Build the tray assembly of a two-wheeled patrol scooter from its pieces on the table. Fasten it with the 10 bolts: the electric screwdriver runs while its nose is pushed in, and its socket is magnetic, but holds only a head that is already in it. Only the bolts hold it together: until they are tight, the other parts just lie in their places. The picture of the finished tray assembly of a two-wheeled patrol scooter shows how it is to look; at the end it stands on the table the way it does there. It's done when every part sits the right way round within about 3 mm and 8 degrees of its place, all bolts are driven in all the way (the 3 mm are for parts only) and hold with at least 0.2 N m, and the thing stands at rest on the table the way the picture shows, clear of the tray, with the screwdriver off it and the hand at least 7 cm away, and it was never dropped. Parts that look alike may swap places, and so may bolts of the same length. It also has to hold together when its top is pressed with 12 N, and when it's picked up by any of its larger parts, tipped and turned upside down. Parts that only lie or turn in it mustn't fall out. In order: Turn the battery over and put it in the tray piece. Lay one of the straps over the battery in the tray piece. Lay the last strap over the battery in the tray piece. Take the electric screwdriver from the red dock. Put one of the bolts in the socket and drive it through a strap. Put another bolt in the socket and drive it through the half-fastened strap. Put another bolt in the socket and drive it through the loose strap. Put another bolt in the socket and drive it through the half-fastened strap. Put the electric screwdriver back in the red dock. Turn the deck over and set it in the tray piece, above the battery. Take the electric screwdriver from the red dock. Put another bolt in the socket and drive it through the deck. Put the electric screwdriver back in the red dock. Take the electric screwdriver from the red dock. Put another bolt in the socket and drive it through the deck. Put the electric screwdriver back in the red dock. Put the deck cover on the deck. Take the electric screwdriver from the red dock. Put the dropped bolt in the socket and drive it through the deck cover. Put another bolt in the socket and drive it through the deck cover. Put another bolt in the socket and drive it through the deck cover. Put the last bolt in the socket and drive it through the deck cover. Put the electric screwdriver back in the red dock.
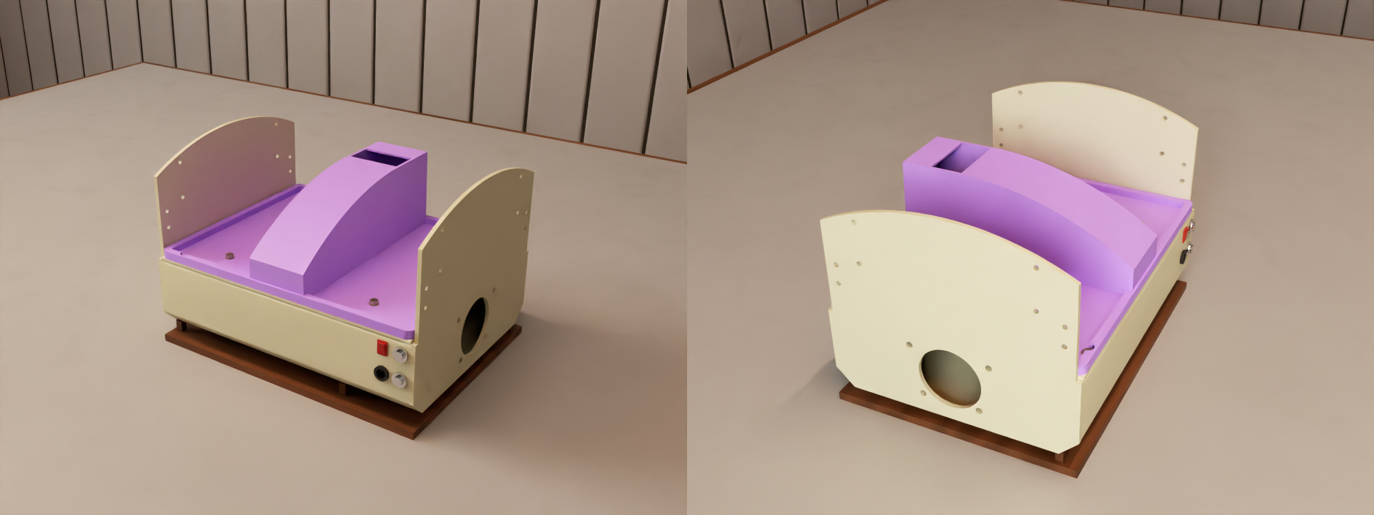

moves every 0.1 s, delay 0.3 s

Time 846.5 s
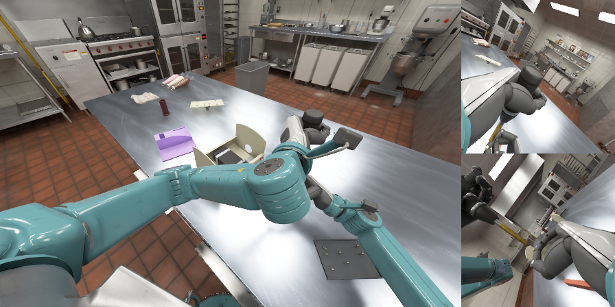C544 R537593313402483489489498599000t518540606i519553607m506545564e596600224 L551552320591525533533504406000t515456622i521453625m505459622e464584307 E521545

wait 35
Rt501503498
hold
hold
hold
hold
hold
hold
hold
R500500500501500502500
R499500500502500505500
R498501500502500506500
R499501500503500506500
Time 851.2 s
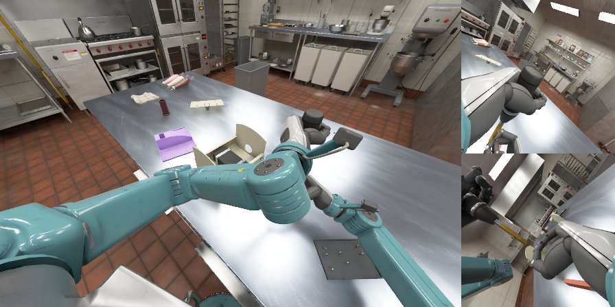C544 R537593313402483489489498599000t518540606i519553607m506545564e596600224 L551552320591525533533504406000t515456622i521453625m505459622e464584307 E521545

R499500500503500506500
R499500500502500506500
R499500500502500506500
R499500500502500506500e485507502
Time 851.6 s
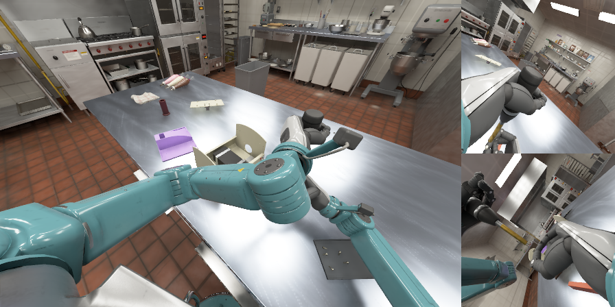C544 R536593313404475488489493599000t518540606i519553607m506545564e591603224 L551552320591525533533504406000t515456622i521453625m505459622e464584307 E521545

hold
R499500500501500501500
hold
hold
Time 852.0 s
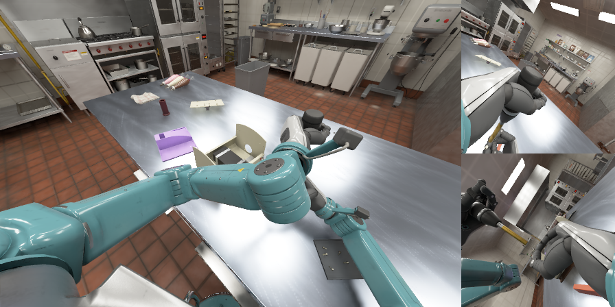C544 R536593314406467487490489599000t518540606i519553607m506545564e586606225 L551552320591525533533504406000t515456622i521453625m505459622e464584307 E521545

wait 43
Li496534476
hold
hold
hold
hold
hold
hold
hold
hold
hold
hold
hold
hold
hold
hold
hold
hold
hold
hold
hold
hold
hold
hold
L500501499500502501500
L500502498500504500500e493500503
L500503497500504500500
L500502497500505500500
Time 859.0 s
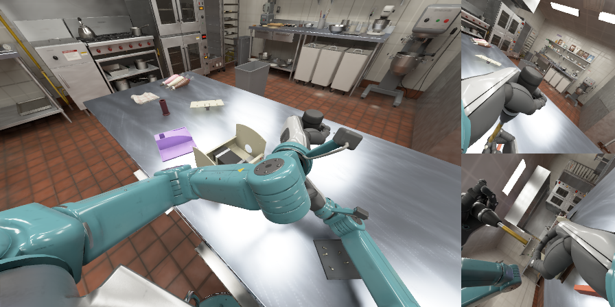C544 R536593314407467487490488599000t518540606i519553607m506545564e585606225 L551552320591525533533504406000t515456622i521453625m505459622e464584307 E521545

L499503496500505501500
L499503496500505501500
L499504497500505501500
L500504497500504500500
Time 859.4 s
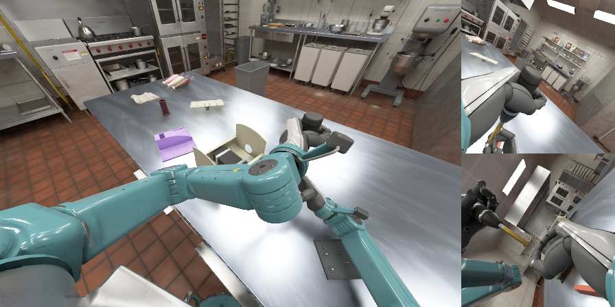C544 R536593313407467487490488599000t518540606i519553607m506545564e585606225 L551553319593525528528505404000t515456622i521453625m505459622e461584308 E521545

L500504498
R500499499 L500504499500501500500
L500503500
R500500500 L500502500
